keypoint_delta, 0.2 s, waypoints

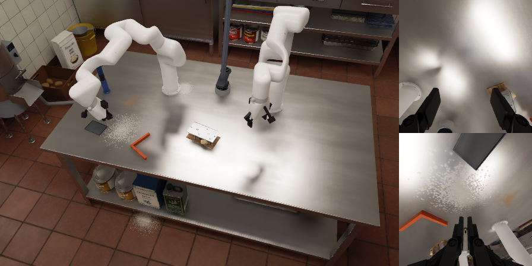R -556 1244 1219, 28 92 28, -20 -23 95, 6. L 237 1185 1096, 0 100 0, -83 0 -55, 84. Camera 2156, -3 76 65, 100 4 0

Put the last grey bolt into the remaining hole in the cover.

R527494488525487511518495497 L500500500
